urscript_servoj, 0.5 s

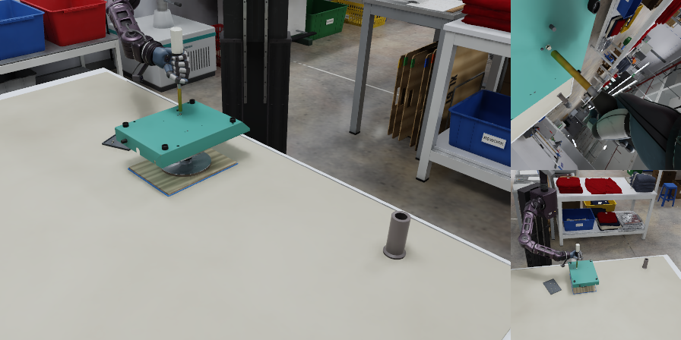R joints 39 55 -58 84 -19 31 -18, 581 -182 256, 95 31 -7, -32 94 -15, 0, tips 30 54 86, 16 31 58, 4 29 58, -7 26 55, -18 25 53. Torso joints 772. Base. Camera 1779 8 705, -86 0 -51, -1 100 1
servoj([0.6782, 0.9577, -1.0099, 1.4601, -0.3313, 0.5411, -0.3166])
rq_move(255)
set_thumb([0.030, 0.054, 0.086])
set_index([0.016, 0.031, 0.058])
set_middle([0.004, 0.029, 0.058])
set_ring([-0.007, 0.026, 0.055])
set_little([-0.018, 0.025, 0.053])
set_torso([0.772])
set_base([0.000, 0.000, 0.0000])

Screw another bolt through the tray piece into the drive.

servoj([0.9827, 1.0616, -1.3342, 1.5647, -0.6628, 0.5489, -0.0680])
set_thumb([0.029, 0.056, 0.085])
set_index([0.018, 0.038, 0.047])
set_middle([0.005, 0.039, 0.048])
set_ring([-0.009, 0.037, 0.044])
set_little([-0.019, 0.035, 0.037])
set_base([0.000, 0.000, 0.0001])
